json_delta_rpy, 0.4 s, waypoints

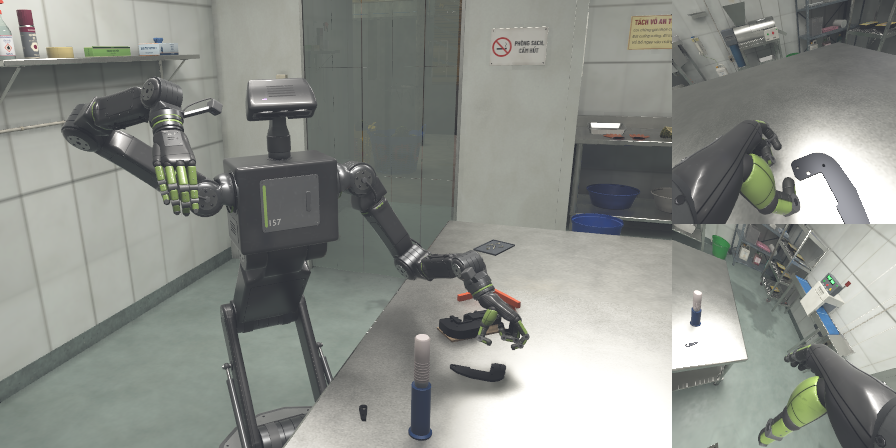R 386 -304 472, 0 0 -100, 100 0 0, 96, tips 15 -12 123, 21 106 124, 4 106 125, -13 107 122, -28 104 102. L 513 385 42, 30 -30 -90, -71 -70 0, 28, tips 16 -17 107, 17 -76 108, 7 -44 74, -10 -40 66, -21 -39 60. Base. Camera 1484 -442 749, -88 36 -30, 39 92 -2

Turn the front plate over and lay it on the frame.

{"right": {"position": {"x": 0.3, "y": -0.2, "z": -0.1}}, "left": {"position": {"x": 9.6, "y": -13.1, "z": -36.2}, "thumb": {"thumb_x": 0.1, "thumb_y": -0.1, "thumb_z": 0.0}, "index": {"index_x": -0.1, "index_y": 0.5, "index_z": -0.2}, "middle": {"middle_x": -0.4, "middle_y": 0.7, "middle_z": -0.4}, "ring": {"ring_x": 0.0, "ring_y": 0.0, "ring_z": 0.1}, "little": {"little_x": 0.1, "little_y": 0.7, "little_z": -0.8}}, "base": {"forward": 0.0, "left": 0.1, "turn_left": 0.0}}
